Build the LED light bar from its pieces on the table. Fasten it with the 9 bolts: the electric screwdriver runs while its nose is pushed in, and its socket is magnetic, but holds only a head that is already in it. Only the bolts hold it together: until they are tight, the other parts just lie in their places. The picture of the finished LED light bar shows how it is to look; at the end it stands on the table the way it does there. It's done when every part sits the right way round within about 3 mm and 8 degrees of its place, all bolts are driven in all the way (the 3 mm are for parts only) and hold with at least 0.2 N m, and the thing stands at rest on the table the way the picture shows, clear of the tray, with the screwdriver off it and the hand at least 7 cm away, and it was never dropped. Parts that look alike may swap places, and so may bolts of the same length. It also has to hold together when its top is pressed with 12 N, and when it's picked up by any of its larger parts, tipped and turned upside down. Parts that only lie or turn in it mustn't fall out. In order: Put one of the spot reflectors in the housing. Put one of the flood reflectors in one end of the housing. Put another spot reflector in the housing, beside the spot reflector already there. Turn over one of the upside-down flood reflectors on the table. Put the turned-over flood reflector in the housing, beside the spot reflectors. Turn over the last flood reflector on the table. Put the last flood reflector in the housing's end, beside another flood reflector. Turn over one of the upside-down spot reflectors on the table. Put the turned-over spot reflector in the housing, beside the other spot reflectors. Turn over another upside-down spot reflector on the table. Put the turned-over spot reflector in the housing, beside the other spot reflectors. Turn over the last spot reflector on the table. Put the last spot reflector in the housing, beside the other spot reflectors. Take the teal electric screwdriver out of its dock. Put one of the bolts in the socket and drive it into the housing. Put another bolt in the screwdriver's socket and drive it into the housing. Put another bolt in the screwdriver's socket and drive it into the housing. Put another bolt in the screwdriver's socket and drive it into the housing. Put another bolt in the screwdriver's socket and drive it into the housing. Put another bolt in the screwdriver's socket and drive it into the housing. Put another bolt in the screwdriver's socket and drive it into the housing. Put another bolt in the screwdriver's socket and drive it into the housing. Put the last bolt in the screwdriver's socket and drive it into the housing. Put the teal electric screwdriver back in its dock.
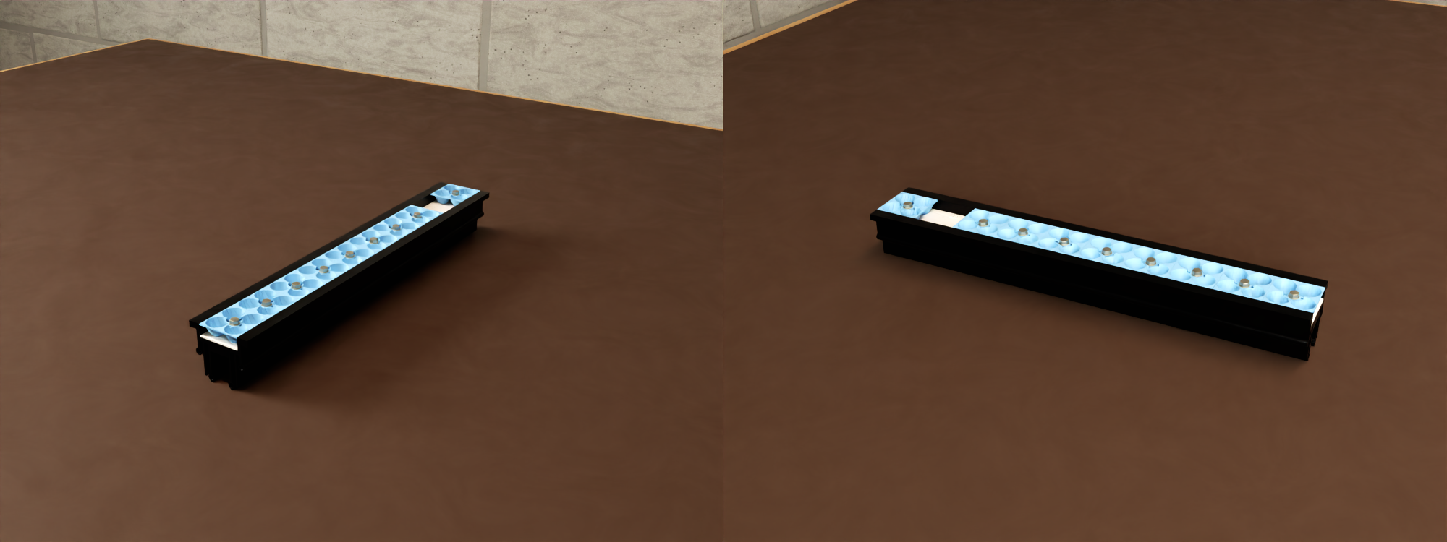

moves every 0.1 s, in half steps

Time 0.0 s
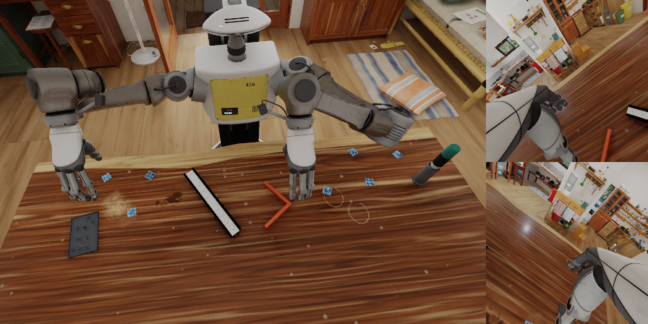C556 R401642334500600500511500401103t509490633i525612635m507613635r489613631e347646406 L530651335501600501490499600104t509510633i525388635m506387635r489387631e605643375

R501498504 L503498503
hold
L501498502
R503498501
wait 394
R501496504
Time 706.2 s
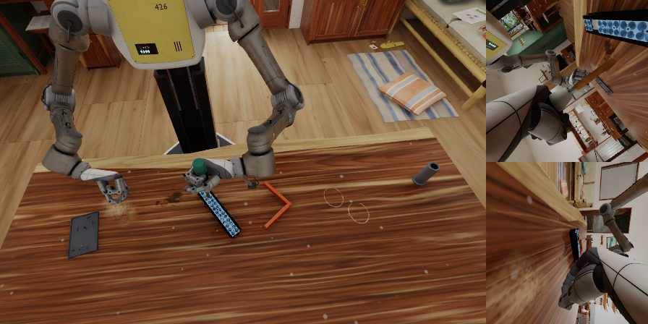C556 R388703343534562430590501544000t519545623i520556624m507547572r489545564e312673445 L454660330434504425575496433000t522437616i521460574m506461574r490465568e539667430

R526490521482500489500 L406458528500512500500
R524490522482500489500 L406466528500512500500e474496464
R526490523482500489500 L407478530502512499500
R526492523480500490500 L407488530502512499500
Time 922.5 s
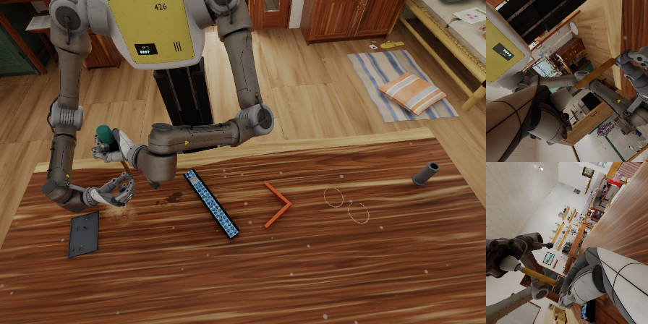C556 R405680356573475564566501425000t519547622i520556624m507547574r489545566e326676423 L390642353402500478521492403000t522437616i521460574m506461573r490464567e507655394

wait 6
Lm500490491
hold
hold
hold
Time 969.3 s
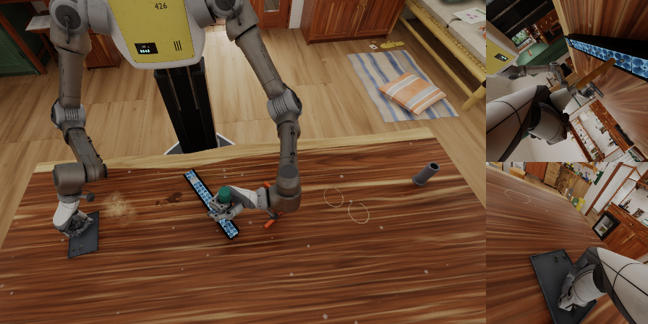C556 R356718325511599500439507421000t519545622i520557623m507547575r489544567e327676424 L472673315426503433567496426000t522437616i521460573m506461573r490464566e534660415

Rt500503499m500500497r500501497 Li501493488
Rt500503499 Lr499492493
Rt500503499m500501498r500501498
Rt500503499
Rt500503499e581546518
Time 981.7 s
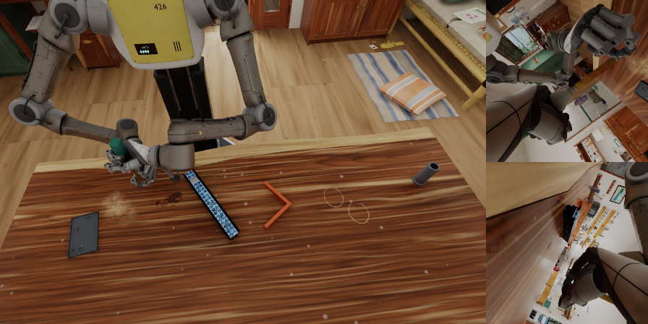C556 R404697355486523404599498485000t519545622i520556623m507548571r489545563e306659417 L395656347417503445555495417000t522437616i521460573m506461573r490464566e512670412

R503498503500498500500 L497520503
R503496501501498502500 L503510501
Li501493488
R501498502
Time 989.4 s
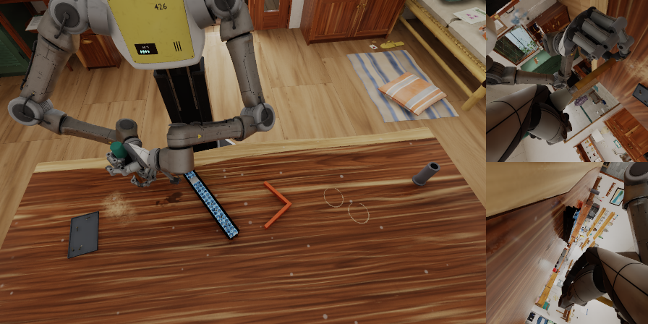C556 R404697355487523403599499486000t519545622i520556623m507548571r489545563e306659417 L394659347416503445555495416000t522437616i521460573m506461573r490464566e511671412

R501496502 L492498509495508497500
R501494502 L488498510493510498500
R499494503 L488498510493510498500
L490498509496506499500
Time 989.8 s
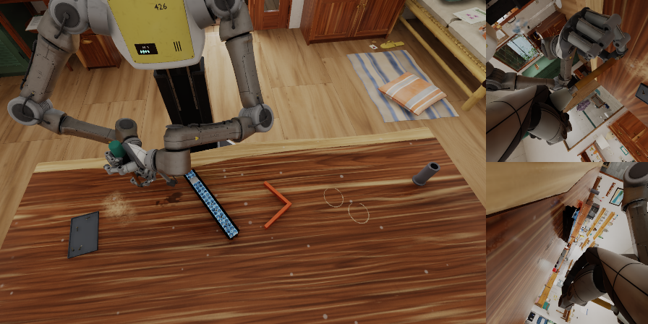C556 R404696355487523403599499486000t519545622i520556623m507548571r489545563e306658417 L392659349413501450549491414000t522437616i521460573m506461573r490464566e509670411

R501496504t501503499 L496498508497504499500
Lr499492493
hold
Li501493488
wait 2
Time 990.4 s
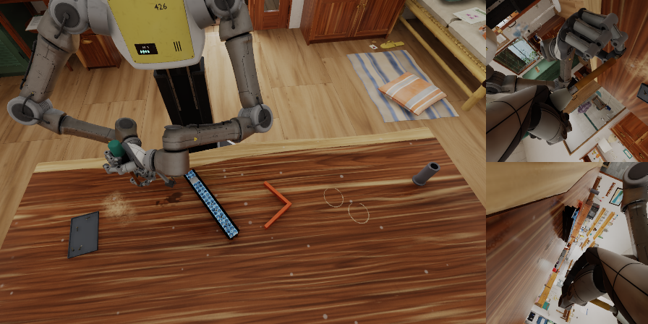C556 R404696356487523403599499486000t519545622i520556623m507548571r489545563e305658417 L391659349412501452548490413000t522437616i522460573m506461573r490464566e508670410

Lm500489491
hold
hold
hold
hold
hold
hold
hold
Lm501489491
hold
hold
hold
hold
Lm500489491
hold
hold
hold
Li500493488m499489491
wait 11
Lm500489491
hold
hold
Lr500491493
hold
Lm501489491
hold
hold
hold
hold
Li501493488
Lm500490491
hold
hold
Lm499489491r499492492
hold
hold
hold
hold
hold
Lr499492493
hold
hold
hold
hold
hold
R503494501
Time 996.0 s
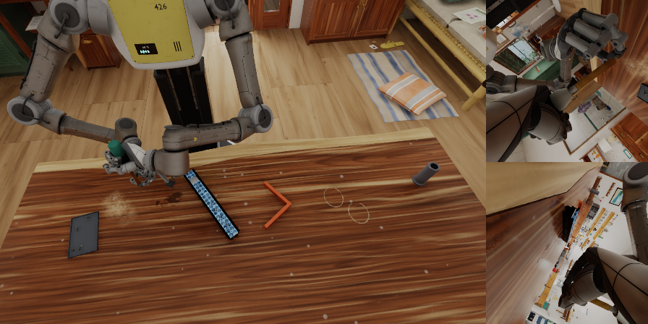C556 R404696356487523403599499486000t519545622i520556623m507548571r489545563e305658417 L391659349412501452548490413000t522437616i522460573m506461573r490464566e508670410

R502492499e503496491
R502490499 Li500493488
R503492501 Lm500489491
R503494503
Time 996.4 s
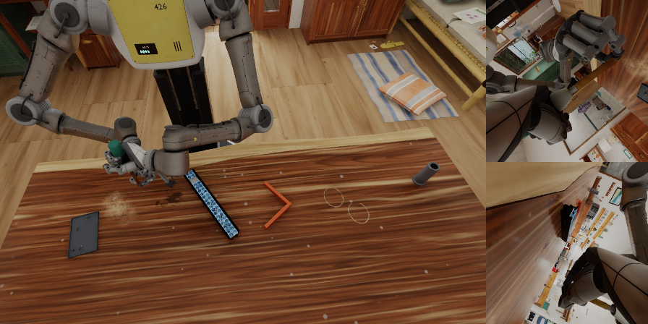C556 R404695355487523403599499486000t519545622i520556623m507548571r489545563e305658416 L391659349412501452548490413000t522437616i521460573m506461573r490464566e508670410

hold
R503496503498498501500
R503496503498496501500
R503494501500496500500
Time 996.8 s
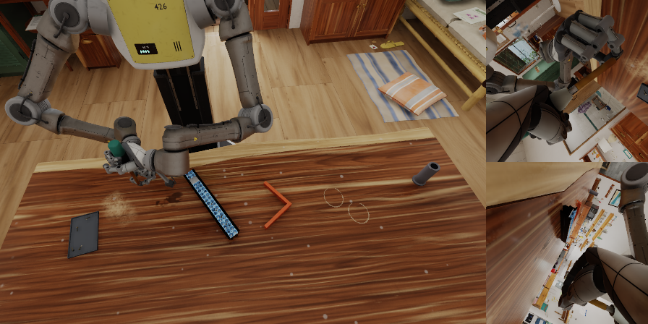C556 R405694355489522403599499488000t519545622i520556623m507548571r489545563e305657416 L391659349412501452548490413000t522437616i521460573m506461573r490464566e508670410

hold
R503494501500504500500
R505494503500510500500
R503496503 Lm501489491
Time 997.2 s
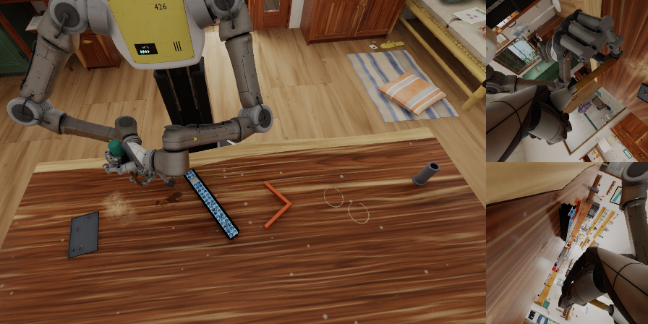C556 R405694355486522404599499485000t519545623i520557623m507548571r489545563e306658416 L391659349412501452548490413000t522437616i521460573m506461573r490464566e509670410

hold
R499498503
R499496503500496500500
hold
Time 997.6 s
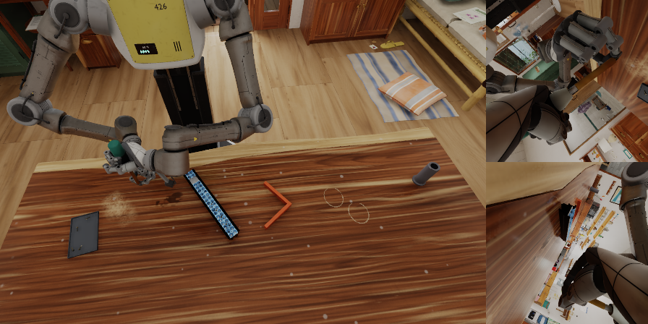C556 R405694355486523404599499485000t519545623i520557623m507548571r489545563e306658416 L391659349412501452548490413000t522437616i521460573m506461573r490464566e508670410

R501498502
R501504502
R500510500 Lm500490491
R502514499
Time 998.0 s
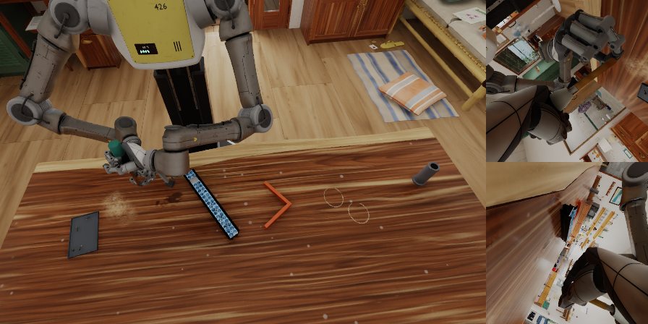C556 R404695355487523404599499486000t519545623i520557623m507548571r489545563e306658416 L391659349412500452548490413000t522437616i521460573m506461573r490464566e508670410

R503516501
R503510501t501503499i500496499 Lm499489491
R503504501t500503499
hold
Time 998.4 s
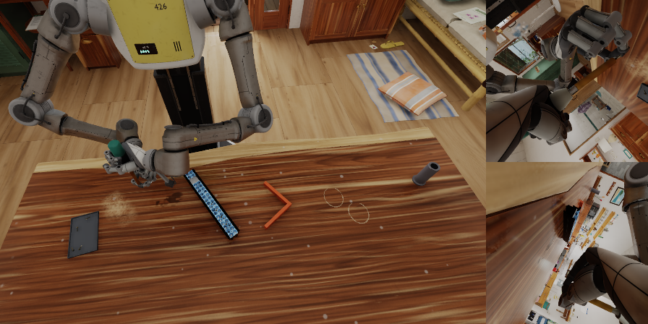C556 R405697355487523404599499486000t519546622i520556624m507548571r489545563e306659417 L391659349412501452548490413000t522437616i521460573m506461573r490464566e508670410

Rt501504498i501496498
hold
Rm500500501r500500501
Li501493488
hold
Rr500500499
Lr499492492
Rm500500499
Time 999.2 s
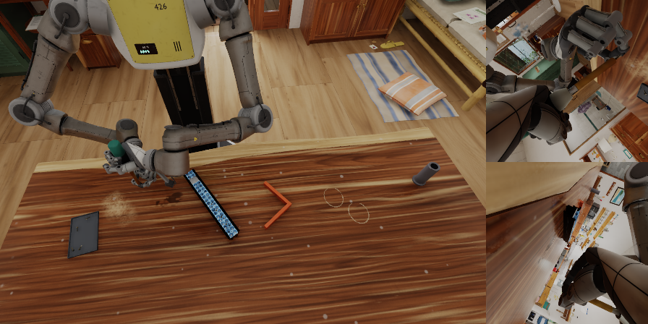C556 R405697355487523404599499486000t519546622i520555623m507548572r489545563e306659417 L391659349412501452548490413000t522437616i522460573m506461573r490464566e509670410

Lm500489491
hold
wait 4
Lm501489491
hold
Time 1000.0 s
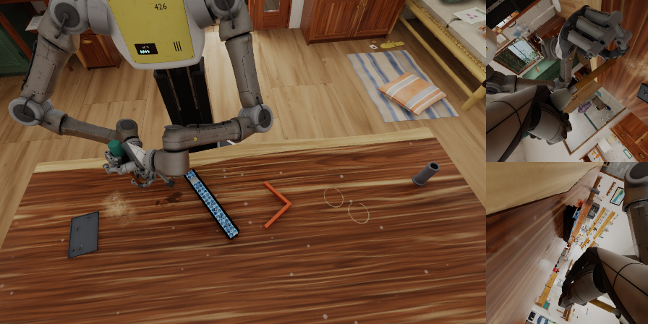C556 R405697355487523404599499486000t519546622i520555623m507548571r489545563e306659417 L391659349412501452548490413000t522437616i522460573m506461573r490464566e508670410

hold
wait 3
Lm500489491r500491493
hold
hold
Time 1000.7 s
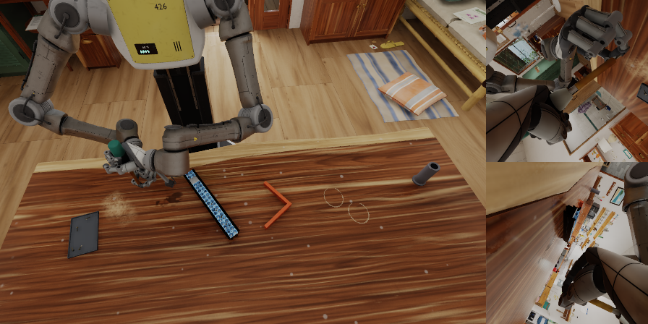C556 R405697355487523404599499486000t519546622i520555623m507548571r489545563e306659417 L391659349412501452548490413000t522437616i522460573m506461573r490464566e508670410

Lm499490491
hold
hold
hold
hold
hold
Li500493488r499492493
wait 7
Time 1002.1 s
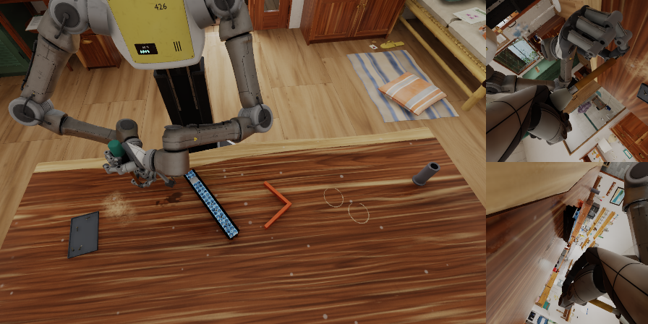C556 R405697355487523404599499486000t519546622i520555623m507548571r489545563e306659417 L391659349412501452548490413000t522437616i521460573m506461573r490464566e508670410

hold
hold
hold
Lm500489491
hold
Lr499492492
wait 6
Lm501489492
hold
hold
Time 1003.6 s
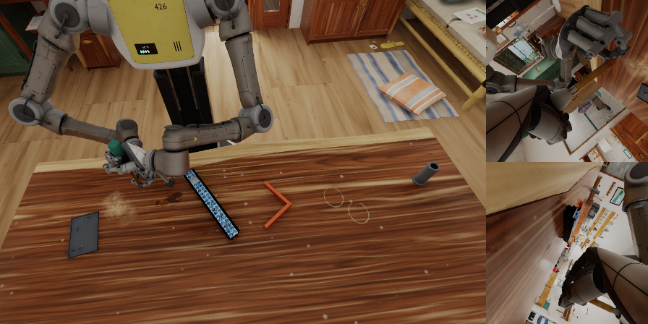C556 R405697355487523404599499486000t519546622i520555623m507548571r489545563e306659417 L391659349412501452548490413000t522437616i521460573m506461573r490464566e508670410

hold
hold
Lm500490491
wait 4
Lm499489491
Li501494488
hold
Lr499492493
hold
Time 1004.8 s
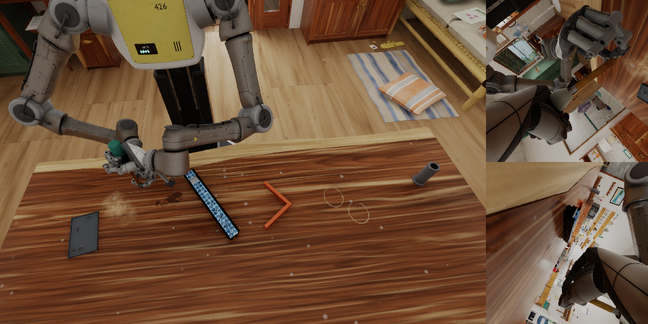C556 R405697355487523404599499486000t519546622i520555623m507548571r489545563e306659417 L391659349412501452548490413000t522437616i522460573m506461573r490464566e508670410

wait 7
Lm500490491
hold
hold
hold
hold
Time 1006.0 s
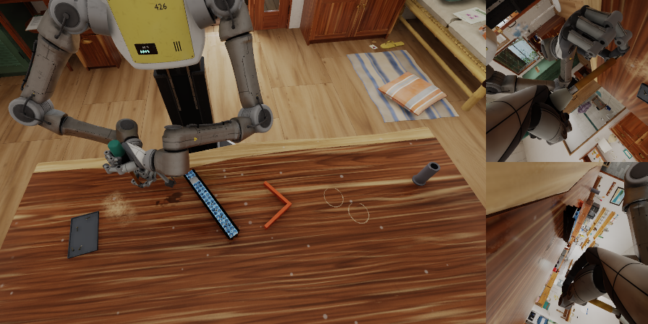C556 R405697355487523404599499486000t519546622i520555623m507548571r489545563e306659417 L391659349412501452548490413000t522437616i522460573m506461573r490464566e508670410

hold
Li500493488r500491493
hold
Lm501489491
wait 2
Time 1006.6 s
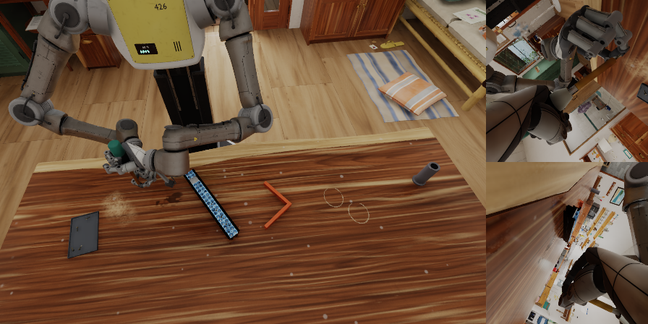C556 R405697355487523404599499486000t519546622i520555623m507548571r489545563e306659417 L391659349412501452548490413000t522437616i521460573m506461573r490464567e508670410

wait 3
Lm500490491
hold
hold
Lm499489491r499492492
hold
hold
L505494496502500499500
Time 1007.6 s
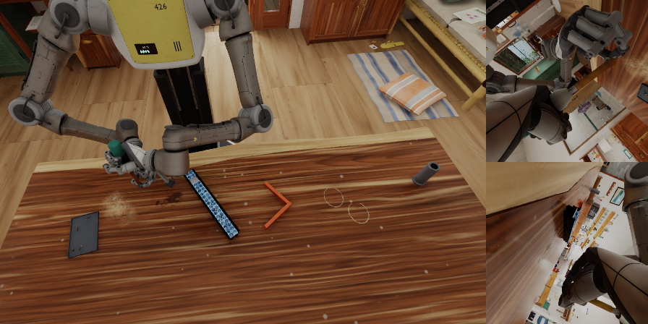C556 R405697355487523404599499486000t519546622i520555623m507548571r489545563e306659417 L391659349412501452548490413000t522437616i521460573m506461573r490464566e508670410

L510490484506498500500
L524486463509496501500
L539488439509494501500
R502500506t500503499i500498499m500500501r500500501 L553492422506494500500e509472470
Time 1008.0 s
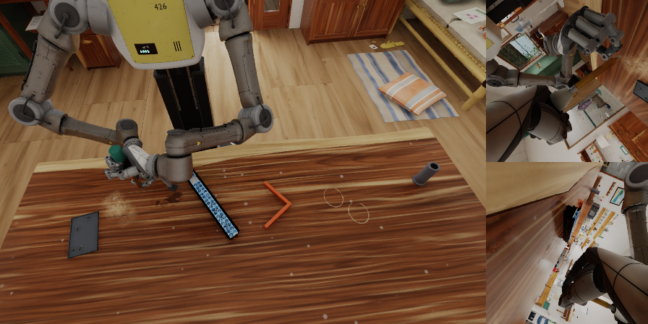C556 R405697355487523404599499486000t519546622i520555623m507548571r489545563e306659417 L395657342414502450550494414000t522437616i521460573m506461573r490464566e509668408

R503504510t500501500i500499500m500499504r500499504 L559498421504492499500
R500506513502506499500t499496500i499504500m499500505r500499506 L567500426502492499500
R495506512506512498500t499493500i499506500m499501505r500499506e511514507 L578504435502492499500
R489504506510520499500t499494500m499501504r500500505 L589504449499492498500r499492493
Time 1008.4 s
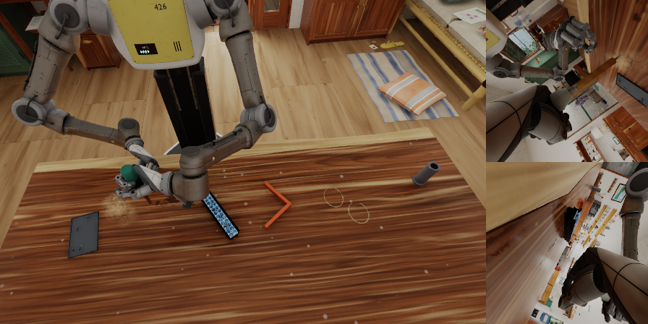C556 R404698357484524404599499483000t519544622i520557623m507547575r489544568e307661418 L407658327416503446554496416000t522437616i521460573m506461573r490464566e512663403

R484502495516528497500 L597508463499490498500e542488506
R482500489518534496500m500500502r500500501 L601510474500490500500
R481500487517536495500 L600508479502492499500m500489491
R481500485517536493500m500499501 L600504479501492497500e543488509
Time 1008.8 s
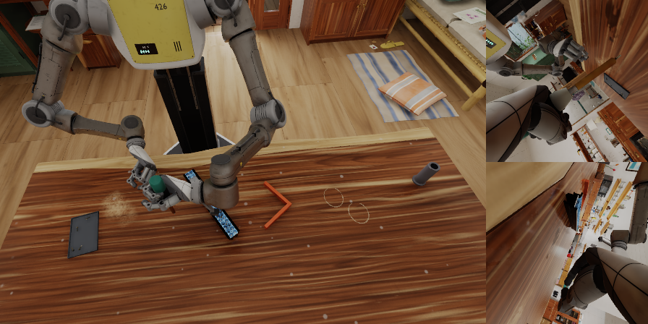C556 R399700355464536414592499461000t518539622i519562624m507548579r489544571e312666421 L430660318420503440559496420000t522437616i521460573m506461573r490464566e521662406

R478502484518538492500m500499501 L603504476499492498500
R477502482517536493500m500499501e535524499 L603502476500492500500e538482507
R476500484516536491500 L602502478500492500500
R476498484515536489500 L600502479502492499500m501489491
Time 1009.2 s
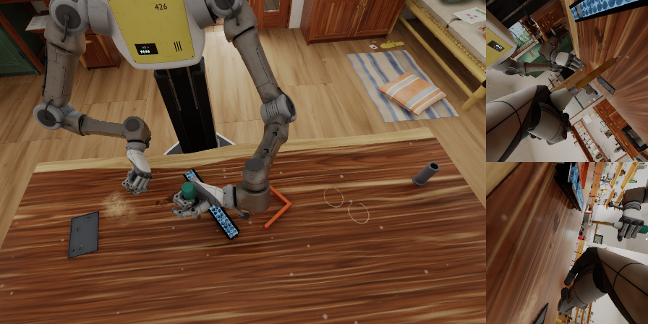C556 R393701352446549431579500438000t518539622i519562624m507547580r489544571e318671422 L452662313423502436564496423000t522437616i521460573m506461573r490464566e529659408

R474500485515536487500 L601504481501492497500e532480502
R476500483513536488500 L595506481499492498500i501494488
R475498481512536486500e536516493 L584510482500492500500
R475498481512536486500 L558520486502494499500
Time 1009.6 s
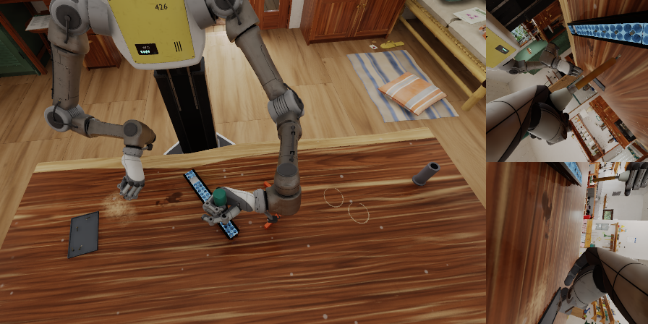C556 R388702350437559450563501422000t518539622i519562624m507547580r489544571e325675423 L470663309427502432568496427000t522437616i522460573m506461573r490464566e535656409

R473500481510536484500 L531532492
R473502481510536484500 L510534499
R473502481508536485500 L501526504m500489491
R474500483507536483500 L499512504
